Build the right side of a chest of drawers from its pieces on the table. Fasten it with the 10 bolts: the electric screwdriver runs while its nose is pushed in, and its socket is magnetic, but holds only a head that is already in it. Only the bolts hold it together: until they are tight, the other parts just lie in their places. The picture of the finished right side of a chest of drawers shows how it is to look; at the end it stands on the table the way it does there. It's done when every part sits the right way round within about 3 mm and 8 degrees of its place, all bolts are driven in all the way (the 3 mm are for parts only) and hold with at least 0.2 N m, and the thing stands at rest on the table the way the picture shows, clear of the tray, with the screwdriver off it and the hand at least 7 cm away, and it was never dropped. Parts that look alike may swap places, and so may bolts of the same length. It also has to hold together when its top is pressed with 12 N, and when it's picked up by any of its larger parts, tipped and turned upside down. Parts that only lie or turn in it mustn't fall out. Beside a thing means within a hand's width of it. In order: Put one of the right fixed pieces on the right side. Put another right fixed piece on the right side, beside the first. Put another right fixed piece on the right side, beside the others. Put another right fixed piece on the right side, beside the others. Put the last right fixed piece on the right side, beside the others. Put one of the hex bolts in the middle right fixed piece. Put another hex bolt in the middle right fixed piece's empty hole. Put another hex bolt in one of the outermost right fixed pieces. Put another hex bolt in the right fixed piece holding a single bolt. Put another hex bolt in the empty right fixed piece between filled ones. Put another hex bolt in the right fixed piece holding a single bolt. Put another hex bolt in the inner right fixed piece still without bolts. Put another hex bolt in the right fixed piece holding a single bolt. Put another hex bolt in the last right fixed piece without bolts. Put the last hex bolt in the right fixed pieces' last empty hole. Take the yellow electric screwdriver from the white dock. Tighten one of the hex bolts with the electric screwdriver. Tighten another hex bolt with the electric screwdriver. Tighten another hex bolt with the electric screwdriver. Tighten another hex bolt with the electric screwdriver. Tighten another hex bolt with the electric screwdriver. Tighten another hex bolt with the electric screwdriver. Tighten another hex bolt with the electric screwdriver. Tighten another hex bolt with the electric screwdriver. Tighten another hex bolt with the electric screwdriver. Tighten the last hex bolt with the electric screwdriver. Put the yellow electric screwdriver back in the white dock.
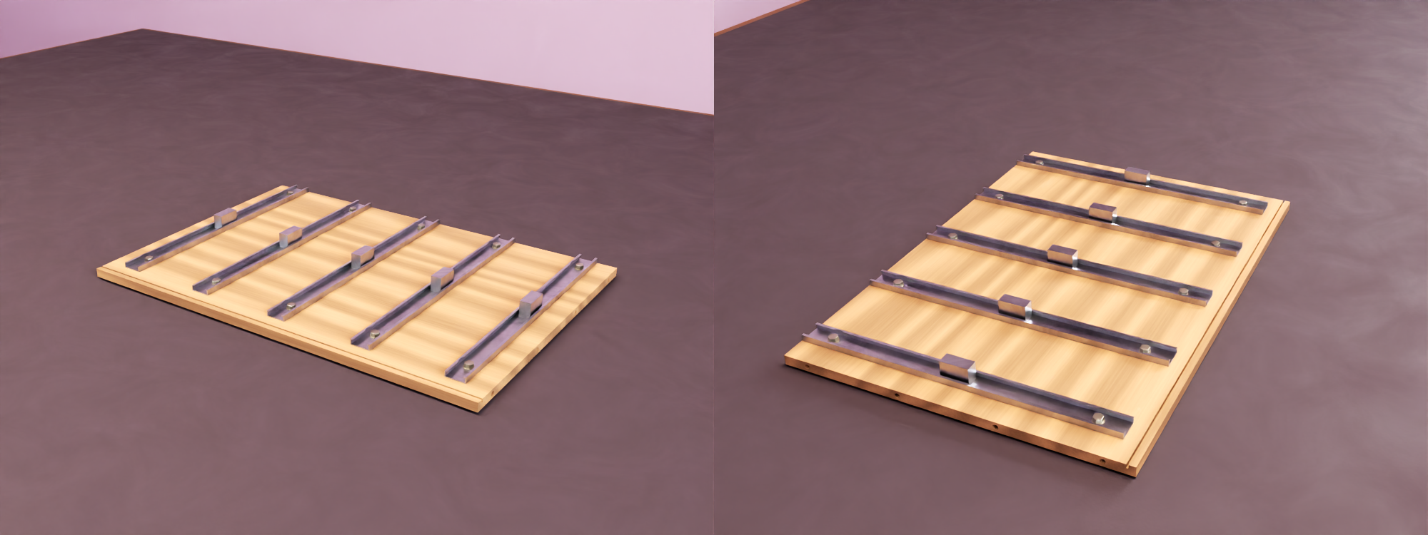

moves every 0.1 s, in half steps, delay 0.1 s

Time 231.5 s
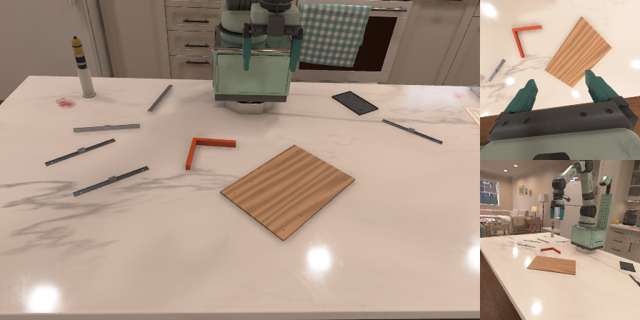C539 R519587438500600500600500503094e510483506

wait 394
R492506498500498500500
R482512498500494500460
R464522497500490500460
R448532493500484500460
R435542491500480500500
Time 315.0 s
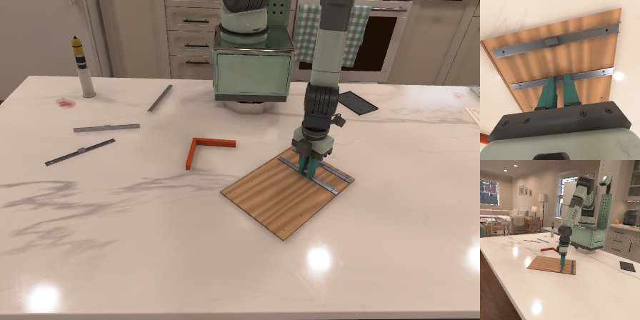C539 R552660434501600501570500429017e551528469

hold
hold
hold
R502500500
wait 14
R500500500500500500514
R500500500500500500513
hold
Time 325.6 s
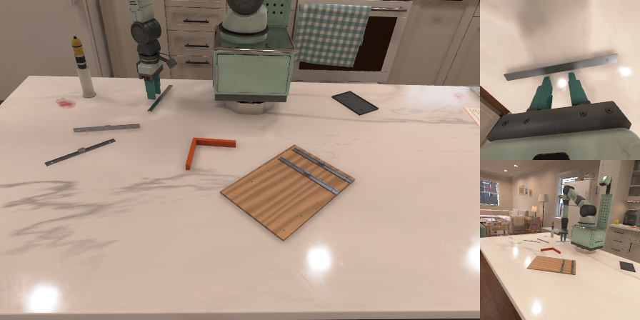C539 R428661536500600500478500402034e428521541

R515502497
R515500495
R515500497
R515500497
R515500497
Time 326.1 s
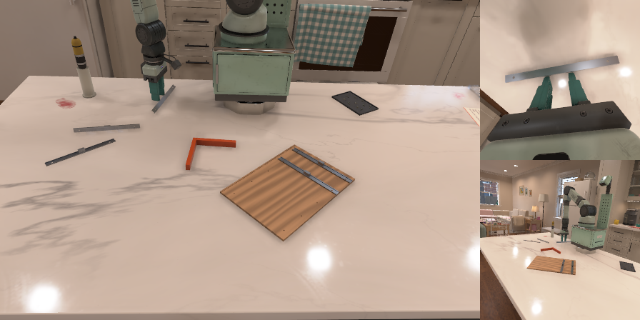C539 R432662535500600500478500402034e428522544

R515500497
R515500497
R517500497
R519500498
R519500496
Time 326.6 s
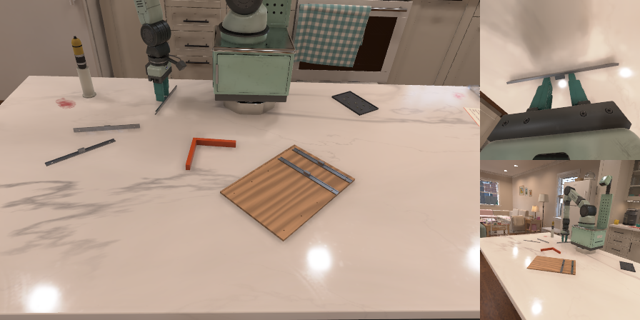C539 R436662535500600500478500402034e427523545

R513500495
R511500496
R508500500
hold
hold
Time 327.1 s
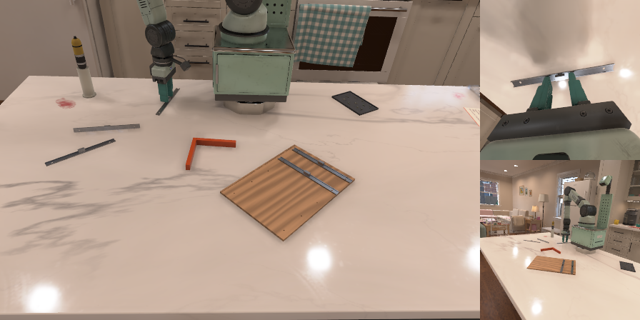C539 R440662534500600500478500402034e427523547

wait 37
R502500498
R503502496
R505502497
R504502499
R504502499
R504502499
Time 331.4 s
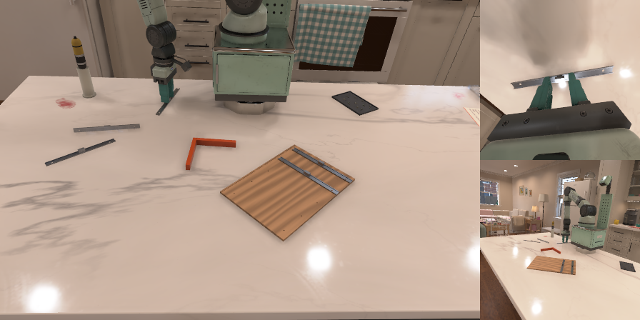C539 R440662533500600500478500402034e427524547

hold
hold
R500500500500500500493
hold
hold
hold
